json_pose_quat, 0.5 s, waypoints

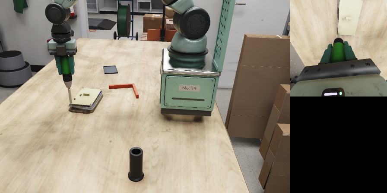R 477 54 183, -1 2 -100, -98 -18 1, 36. Camera 110 936 563, 5 -88 -47, -100 -7 3
{"arm": {"position": [0.477, 0.054, 0.183], "rotation": [0.003, -0.767, 0.642, 0.009], "gripper": 0.036}}

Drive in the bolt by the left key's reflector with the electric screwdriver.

{"arm": {"position": [0.476, 0.054, 0.185], "rotation": [0.005, -0.767, 0.642, 0.007], "gripper": 0.026}}
